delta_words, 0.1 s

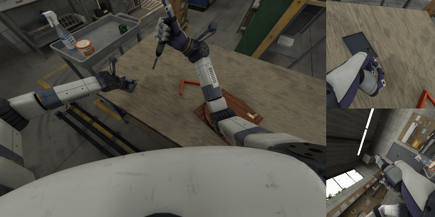R -26 179 415, -69 -37 -62, -53 -34 78, 0, tips 68 93 80, 22 36 65, 5 32 59, -11 29 55, -28 36 67. L -155 506 477, 79 54 29, 58 -50 -65, 0, tips 18 -40 106, 19 -53 108, 6 -44 66, -10 -42 59, -21 -41 53. Base. Camera 605, 0 87 50, 100 0 0

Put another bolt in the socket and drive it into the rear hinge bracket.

R left 2 up 2 near 1 tipaway 0t496503500i500500496m499504498r500502497l500501496 L right 20 up 4 near 10 tipaway 7 cw 13 tipright 8t500498498i500502499m500500500r499500500l500500500 B500500500
